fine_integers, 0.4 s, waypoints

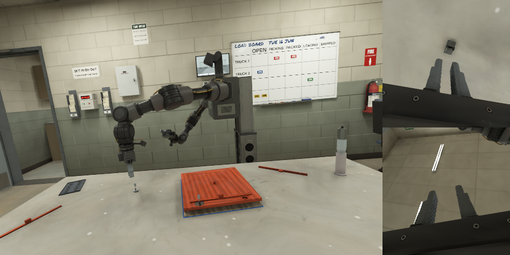R 525 -114 177, 29 79 54, -94 34 0, 34. L 591 546 92, 0 0 -100, -48 88 0, 16. Base. Camera 266 1361 428, 2 -99 -16, -100 0 -9
52478,-11436,17663,-6035,8661,11174,3363,59073,54580,9198,7839,-30399,14,1617,0,0,0

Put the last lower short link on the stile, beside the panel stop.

52463,-11423,17671,-6034,8658,11175,3363,58171,53845,3697,6426,-30785,-87,1617,0,0,-6
